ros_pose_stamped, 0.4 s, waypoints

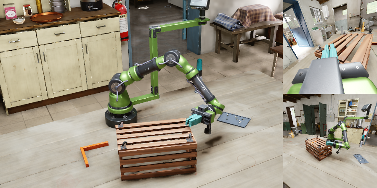R 432 147 180, 37 -92 12, -93 -38 -1, 6. Camera 1514 -548 981, -81 36 -46, 42 90 -4
pose: {position: {x: 0.4319, y: 0.1473, z: 0.1797}, orientation: {x: 0.548, y: -0.372, z: 0.623, w: 0.415}}
gripper: {position: 0.0060}

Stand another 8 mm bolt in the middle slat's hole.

pose: {position: {x: 0.4323, y: 0.1483, z: 0.1726}, orientation: {x: 0.548, y: -0.372, z: 0.623, w: 0.415}}
gripper: {position: 0.0000}
